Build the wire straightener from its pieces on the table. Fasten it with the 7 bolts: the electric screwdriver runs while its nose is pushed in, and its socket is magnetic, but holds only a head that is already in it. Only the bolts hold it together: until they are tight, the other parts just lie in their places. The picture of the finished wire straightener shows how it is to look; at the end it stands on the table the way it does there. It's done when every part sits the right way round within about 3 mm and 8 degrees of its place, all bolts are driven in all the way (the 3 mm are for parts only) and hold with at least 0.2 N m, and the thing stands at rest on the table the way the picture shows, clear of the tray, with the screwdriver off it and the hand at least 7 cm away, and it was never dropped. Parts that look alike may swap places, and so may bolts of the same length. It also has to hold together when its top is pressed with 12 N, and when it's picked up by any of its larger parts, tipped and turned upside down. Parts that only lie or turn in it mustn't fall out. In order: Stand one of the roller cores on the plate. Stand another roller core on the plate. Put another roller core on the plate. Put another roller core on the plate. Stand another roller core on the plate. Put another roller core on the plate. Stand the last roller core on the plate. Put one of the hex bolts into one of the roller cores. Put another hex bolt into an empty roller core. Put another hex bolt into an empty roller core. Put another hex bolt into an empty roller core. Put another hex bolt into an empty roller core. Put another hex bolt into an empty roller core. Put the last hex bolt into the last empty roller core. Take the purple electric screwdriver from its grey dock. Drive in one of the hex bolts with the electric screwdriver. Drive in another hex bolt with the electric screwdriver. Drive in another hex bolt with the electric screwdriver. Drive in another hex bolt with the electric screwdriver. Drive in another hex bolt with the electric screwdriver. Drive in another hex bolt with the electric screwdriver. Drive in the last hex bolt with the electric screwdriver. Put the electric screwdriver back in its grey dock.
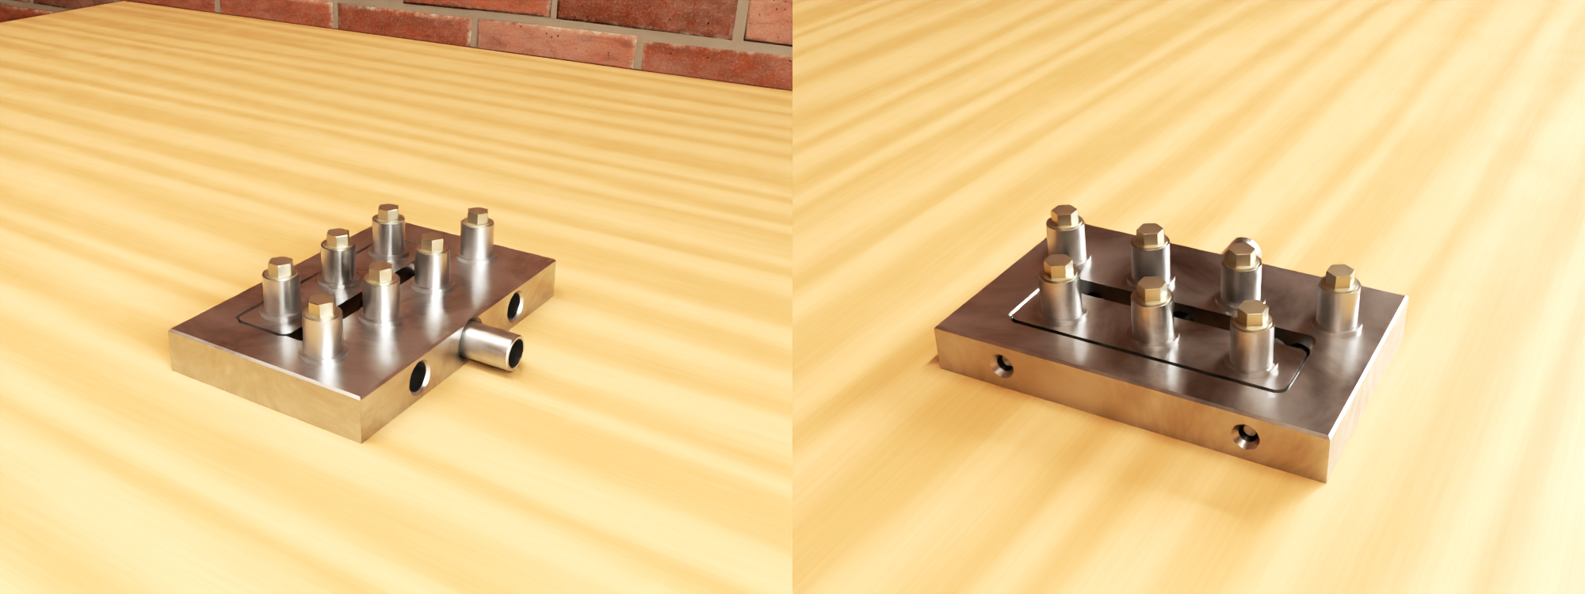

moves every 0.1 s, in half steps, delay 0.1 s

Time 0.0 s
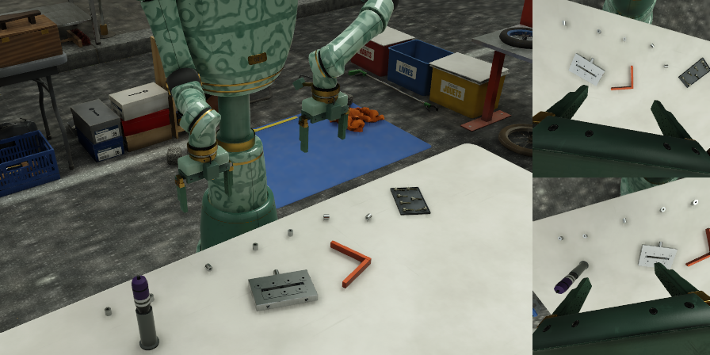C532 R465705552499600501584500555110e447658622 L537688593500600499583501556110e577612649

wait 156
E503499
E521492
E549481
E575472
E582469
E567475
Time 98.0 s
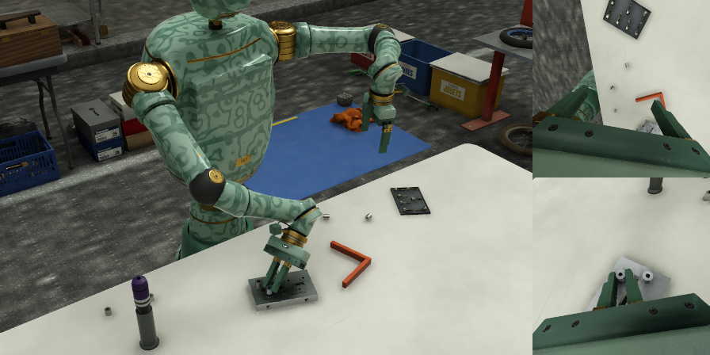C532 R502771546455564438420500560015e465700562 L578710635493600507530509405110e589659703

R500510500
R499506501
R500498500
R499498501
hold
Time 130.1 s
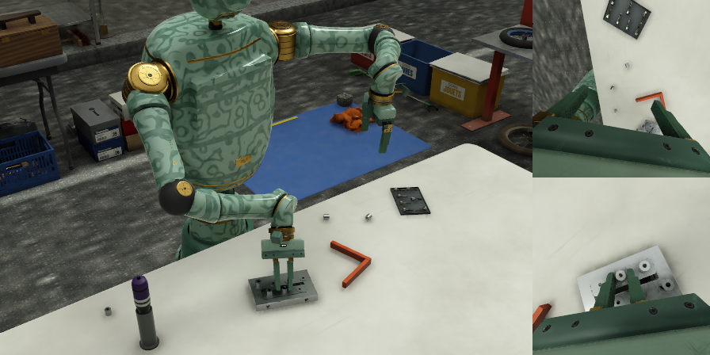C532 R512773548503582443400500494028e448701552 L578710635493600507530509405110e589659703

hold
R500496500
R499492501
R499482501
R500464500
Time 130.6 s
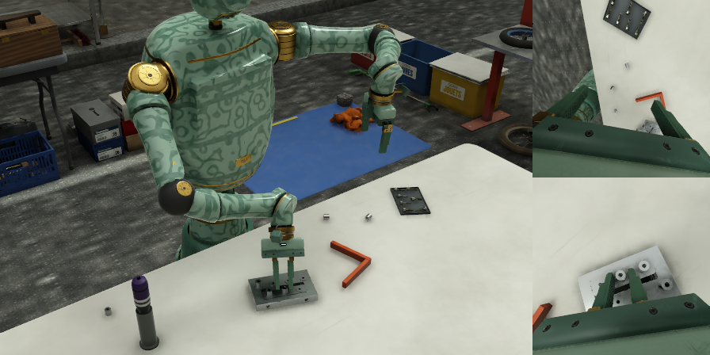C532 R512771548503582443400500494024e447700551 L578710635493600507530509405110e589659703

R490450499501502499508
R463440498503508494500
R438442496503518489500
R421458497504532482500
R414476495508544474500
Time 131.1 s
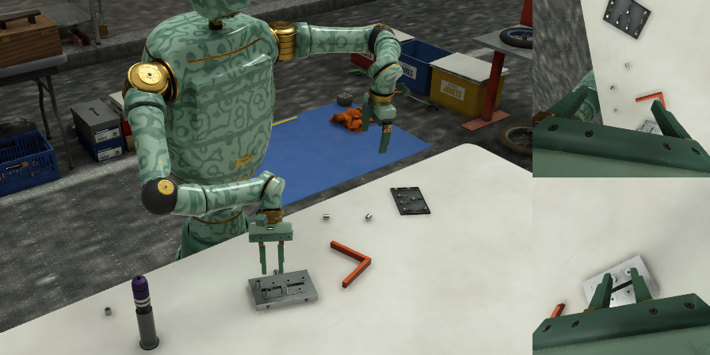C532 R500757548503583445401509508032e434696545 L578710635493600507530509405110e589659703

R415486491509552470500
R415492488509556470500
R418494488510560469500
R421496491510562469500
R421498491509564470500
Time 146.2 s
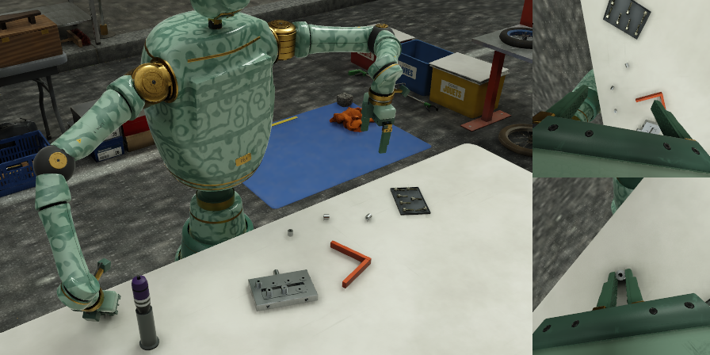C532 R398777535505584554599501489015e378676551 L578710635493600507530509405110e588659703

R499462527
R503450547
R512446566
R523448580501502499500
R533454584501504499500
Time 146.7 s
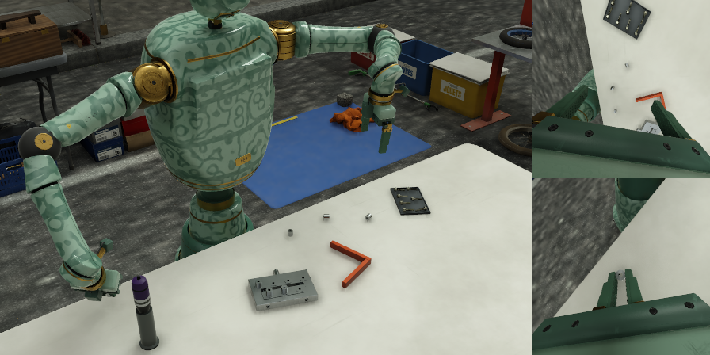C532 R401765549506585553599501489015e369661555 L578710635493600507530509405110e588659703

R546460579501506499500
R560466573501508499500
R574472562500512500500
R583478549500516500500
R593484536499518499500
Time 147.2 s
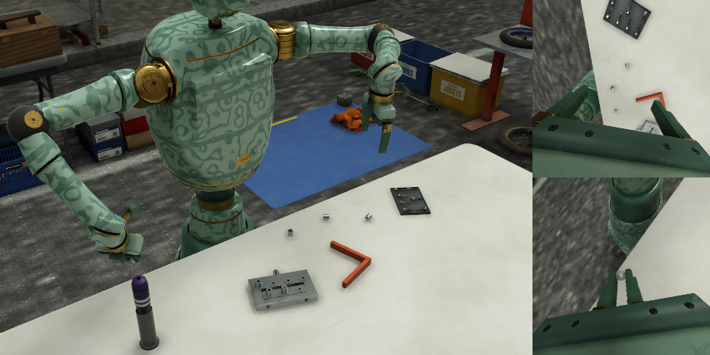C532 R418756567510585552598501479015e367656556 L578710635493600507530509405110e588659703

R595490524499520499500
R601494516499522499500
R605494508499524499500
R605496503499524499500
R600500501499524499500
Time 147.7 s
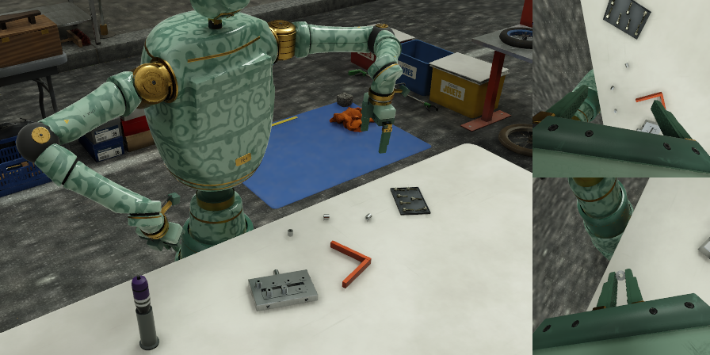C532 R444754571520585548592500461015e374669551 L578710635493600507530509405110e588659703

R598502496499524499500
R596500489499526499500
R596498483499526499500e555542477
R596500483501524499500
R596506480501524499500
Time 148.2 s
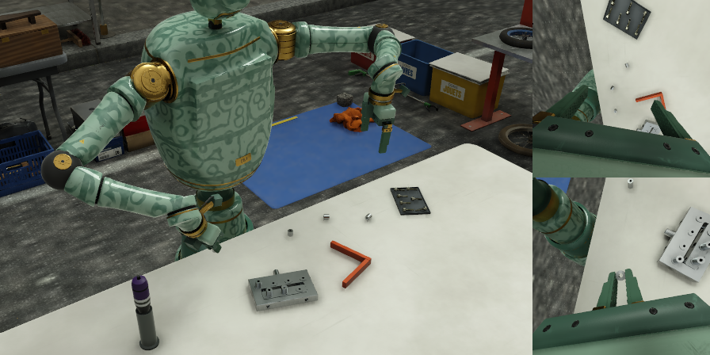C532 R471755568531586542581500441015e389682546 L578710635493600507530509405110e589660703

R595508475500524497500
R595512472500524497500
R595514469501522496500
R595516466501520496500
R592520466501520499500
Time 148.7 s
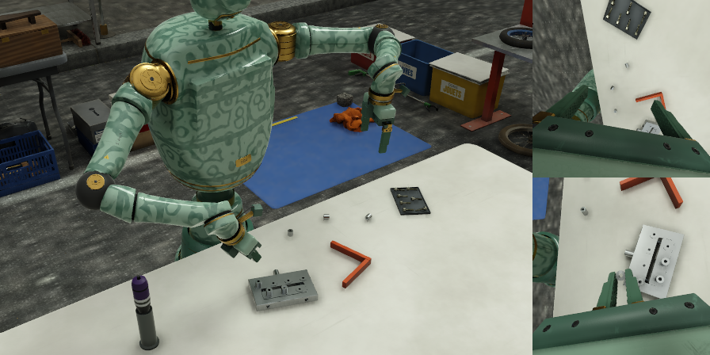C532 R498758561541584536566500425015e409693544 L578710635493600507530509405110e589659703

R590524464501518499500
R587528461500516497500
R570534467500512497500
R543540478
R518536487
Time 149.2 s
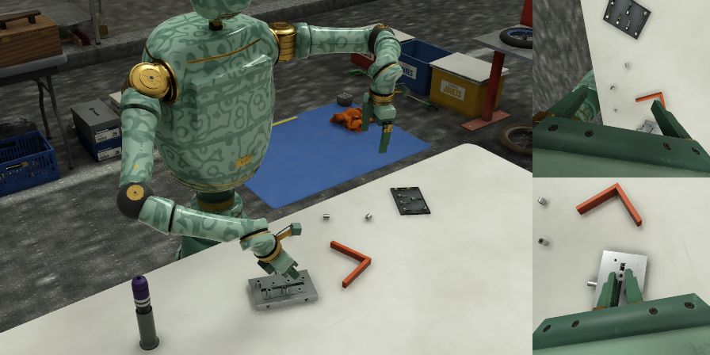C532 R522767552546583532555501417015e428700547 L578710635493600507530509405110e589659703

R503524494
R496512499
hold
hold
hold
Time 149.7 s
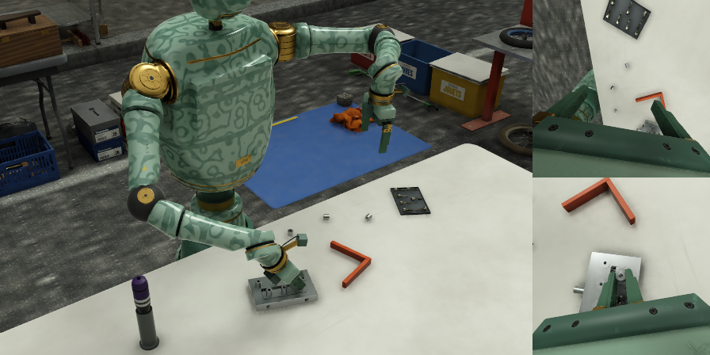C532 R522770551547583531555500417015e430702548 L578710635493600507530509405110e589659703

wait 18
R500500500
R500504500
R501508501
R500508500
R500506500
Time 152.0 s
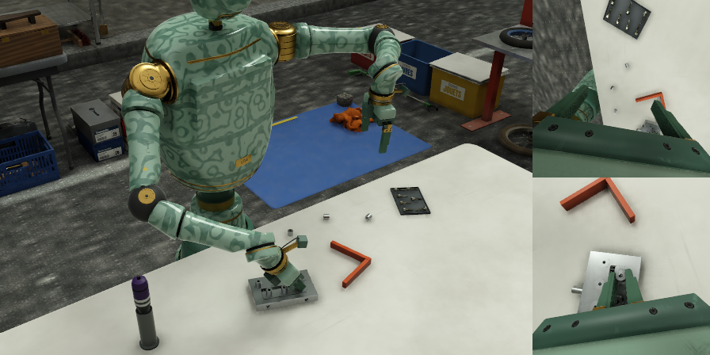C532 R522772551547583531555500417015e430702548 L578710635493600507530509405110e589659703

R500506500
hold
R499498501
hold
hold
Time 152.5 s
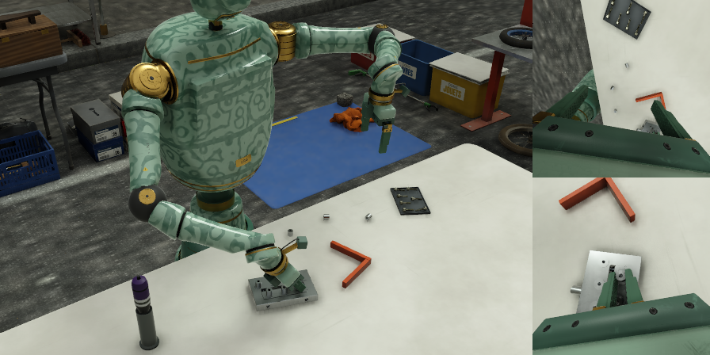C532 R522772551547583531555500417015e430703548 L578710635493600507530509405110e589659703

R500500500
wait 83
R499500501500500500514 L496504502500500500460
R499500501500500500509 L492512503500500500460
R500496500 L484528502500502503460
R500490500 L475546501499504507460
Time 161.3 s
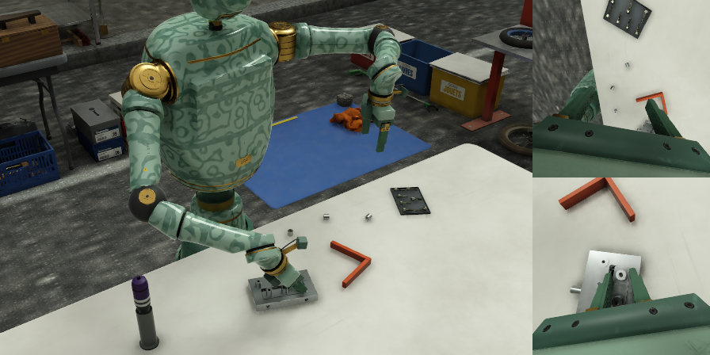C532 R522772551547583531555500417024e430703548 L576713635492599507530509405065e588661703

R499478499 L465560502496506510468
R496458499 L460570504495508514500
R483438495499498499508 L458576504493510519500
R466424490 L453580503492510520500
R449420487493488499500 L453582503491510519500
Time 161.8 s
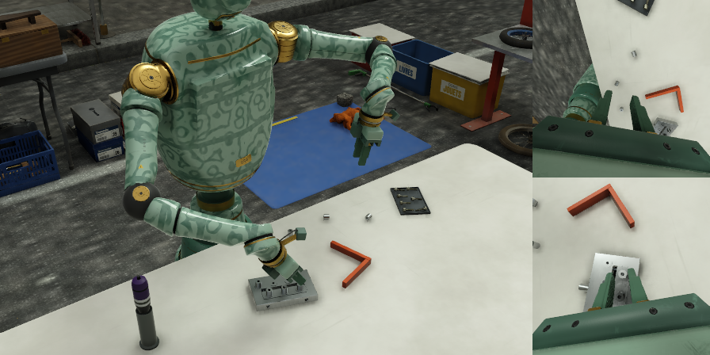C532 R518759549547583531556499417032e423696544 L565734636478597504521508403033e587673705

R437426485483472495500 L458580501492512517500
R433434483474456492500 L459580500491512519500
R434440485469444490500 L460580501491510519500
R436448486466438490500 L462580502492508517500
R436454486464432491500 L467580500492506514500
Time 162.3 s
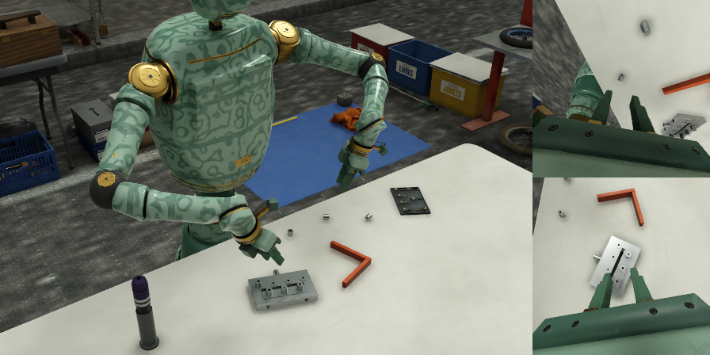C532 R500741545542587527583476450032e407685540 L554757636461592500509504401033e582687706

R437460485464428491500 L476572499495504509500
R440464485466428492500 L484554499496502504500
R443466487466426492500 L493538499
R445468489467424494500 L500524500
R446470490469424495500 L499512501
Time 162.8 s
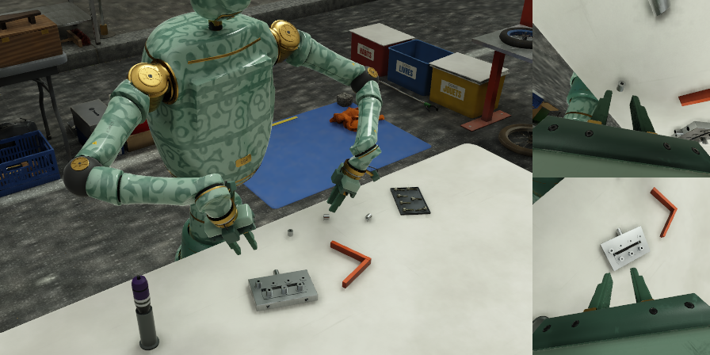C532 R484731541531592522590464524032e396676541 L550771635457590498507501400033e579694704

R447472492470424494500 L500504500
R450472491472422495500
R449474493472422498500
R450474491473420499500
R452474490477420501500
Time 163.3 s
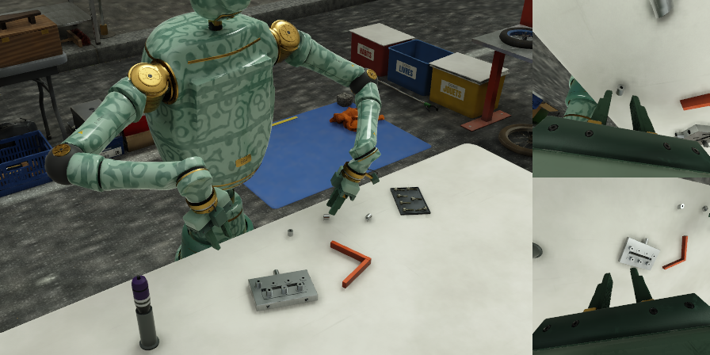C532 R470724539521597515545477586032e387670543 L550771635457590498507501400033e578695704

R454474490477422501500
R454476490479420502500
R453474491480420503500
R454472490483420503500
R453474491485420505500
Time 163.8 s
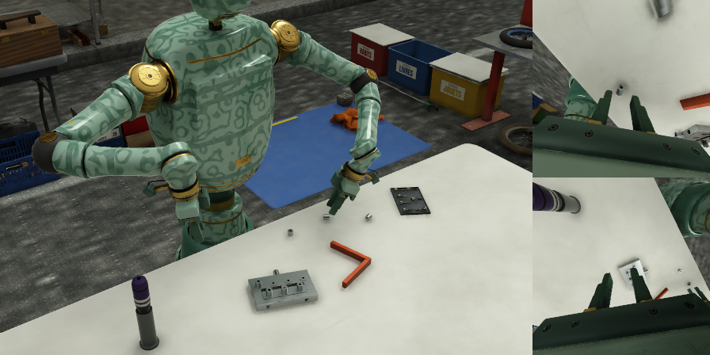C532 R458716536510599508471495596032e380664546 L550771635457590498507501400033e578695704

R450476491486420506500
R450478492487422507500
R453480491490424507500
R457482490492434506500
R462484491493446507500
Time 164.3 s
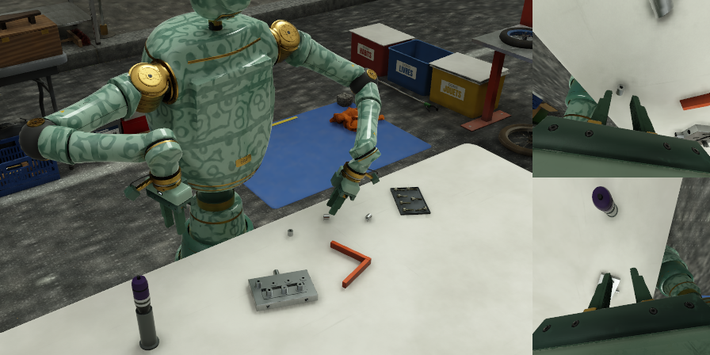C532 R446711534502600502418501557032e373658551 L550771635457590498507501400033e578695704

R470492494496464504500
R483502495499482501500
R491504497499494501500
R496502499499498501500
hold
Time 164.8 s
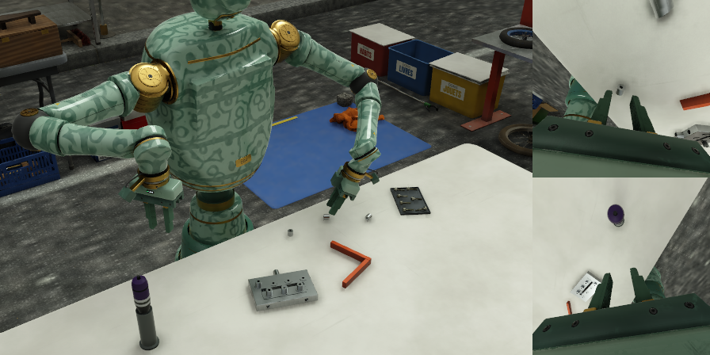C532 R440710532499600498407500536032e371655553 L550771635457590498507501400033e578695704

hold
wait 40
L499500501500502503500
L499500501500502508500
L497502500499502516500
L493506502498504528500
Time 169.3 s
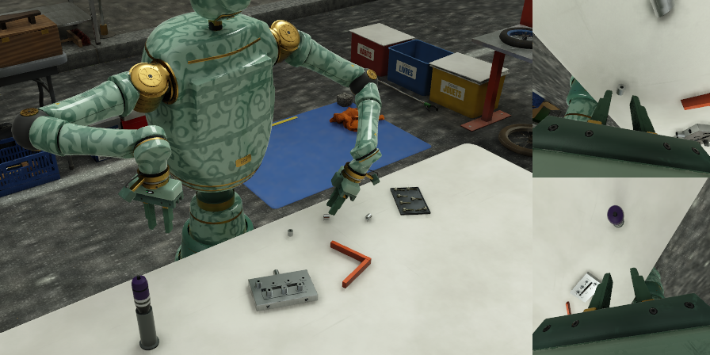C532 R440710532499600498407500535032e371655553 L550772635451587498506501400033e578695704

L490512502498504534500
L490524502499502524500
L490530502499502513500
L496520502
L500510500
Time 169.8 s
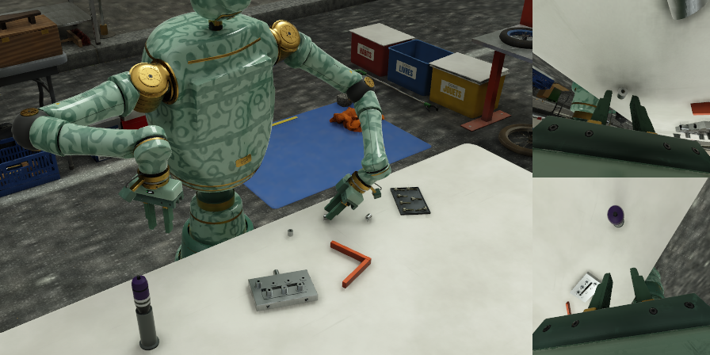C532 R440710532499600498407500535032e371655553 L547777636435576499503501400033e575701701

L500504500500500500500
L500500500500500500468
hold
hold
hold
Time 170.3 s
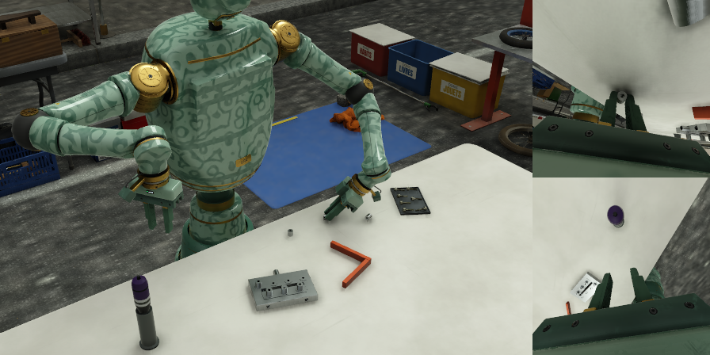C532 R440710532499600498407500535032e371655553 L548778636435576499503501400016e575701700

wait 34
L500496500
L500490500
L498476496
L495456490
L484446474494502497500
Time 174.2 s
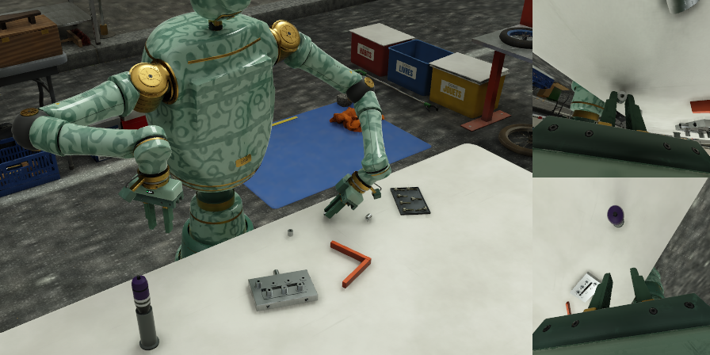C532 R440710532499600498407500535032e371655553 L547771634436577498503500400016e576699701

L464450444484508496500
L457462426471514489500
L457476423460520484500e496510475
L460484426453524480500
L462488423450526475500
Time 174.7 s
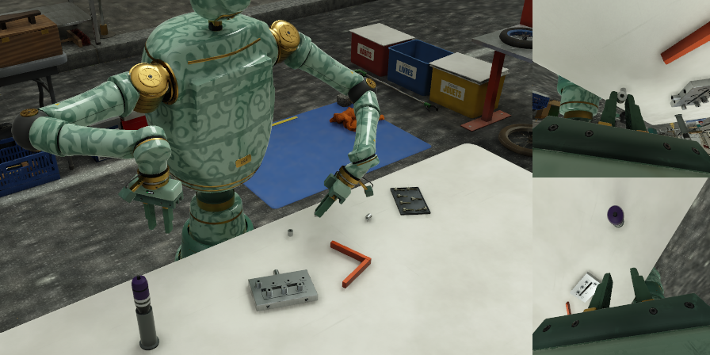C532 R440710532499600498407500535032e371656553 L536763614446582482483469407016e576700695

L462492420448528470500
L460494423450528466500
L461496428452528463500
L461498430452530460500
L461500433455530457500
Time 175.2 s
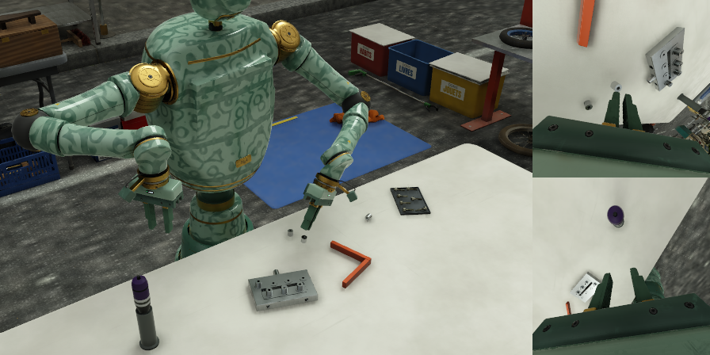C532 R440710532499600498407500535032e371656553 L526761595463584459448445434000e570708686

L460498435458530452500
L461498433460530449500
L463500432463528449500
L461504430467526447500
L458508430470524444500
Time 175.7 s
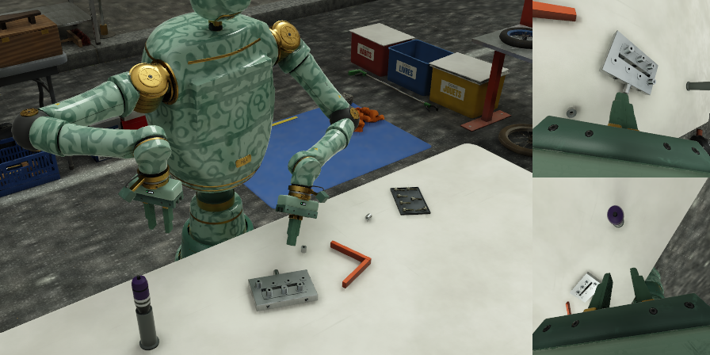C532 R440710532499600498407500535032e371656553 L515761576487577437412462472000e559715673

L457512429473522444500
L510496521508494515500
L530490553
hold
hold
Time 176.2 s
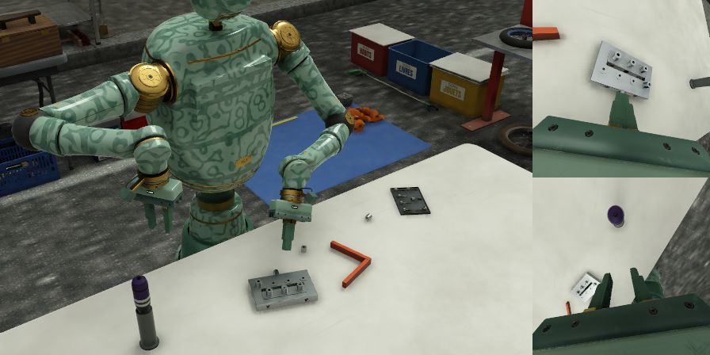C532 R440710533499600498407500535032e371656553 L514761574489576436410465475000e557716672

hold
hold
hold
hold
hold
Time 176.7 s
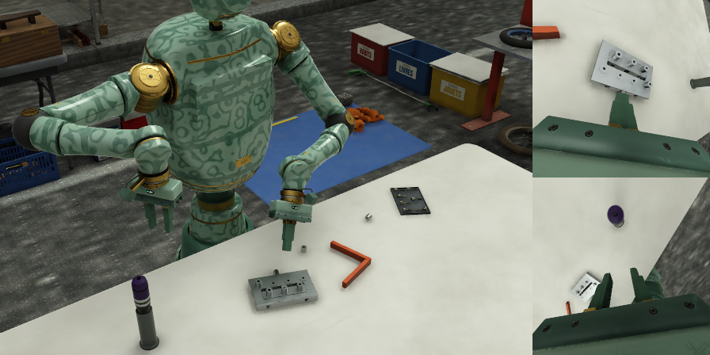C532 R440710532499600498407500535032e371656553 L514761574489576436410466475000e557716672

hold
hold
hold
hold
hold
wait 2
